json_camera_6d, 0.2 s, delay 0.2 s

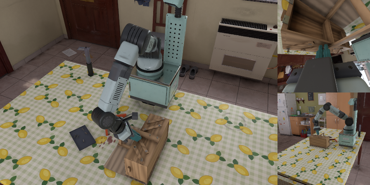R -8 201 1000, 58 47 67, -35 -60 72, 6. Camera 1735, -2 -76 -64
{"arm": {"position": [-0.008, 0.201, 1.000], "rotation": [-0.740, 0.648, 0.182, -0.346, -0.599, 0.722], "gripper": 0.006}}

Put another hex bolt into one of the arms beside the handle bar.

{"arm": {"position": [-0.009, 0.203, 1.001], "rotation": [-0.740, 0.648, 0.182, -0.347, -0.599, 0.722], "gripper": 0.000}}
